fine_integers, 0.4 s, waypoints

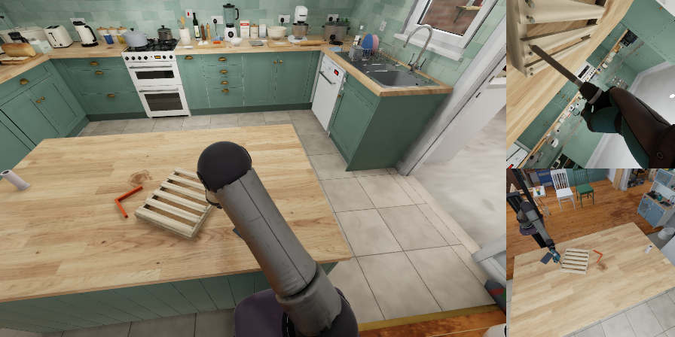R 688 208 196, 86 -51 -11, 49 86 -13, 0, tips 35 64 102, 20 38 67, 5 37 68, -9 33 62, -22 32 60. Base. Camera 23 145 807, 70 -9 -71, -13 -99 0
68816,20825,19588,3404,16748,-4991,0,3460,6372,10235,2003,3798,6728,546,3717,6787,-918,3295,6247,-2187,3157,5986,0,0,0

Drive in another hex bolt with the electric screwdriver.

68928,20781,19063,3391,16785,-5001,0,3436,6497,10231,2113,4694,5806,543,4557,5832,-1036,4314,5334,-2269,4152,4718,-7,-1,1
